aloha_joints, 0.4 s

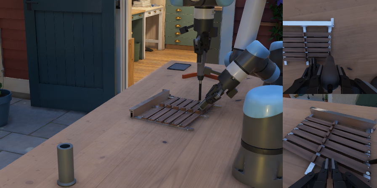R joints 56 26 139 198 115 -146, 307 1 39, 63 18 -76, 26 -97 -1, 6. L joints 48 15 95 110 89 39, 352 -99 195, 0 0 -100, -14 -99 0, 34. Camera 13 1418 513, 35 -89 -29, -93 -37 1
[0.830, 0.270, 1.658, 1.924, 1.562, 0.687, 0.39, 0.978, 0.451, 2.433, 3.460, 2.013, -2.553, 0.07]

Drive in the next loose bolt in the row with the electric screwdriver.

[0.825, 0.263, 1.666, 1.923, 1.564, 0.681, 0.28, 0.975, 0.458, 2.433, 3.465, 2.010, -2.554, 0.09]
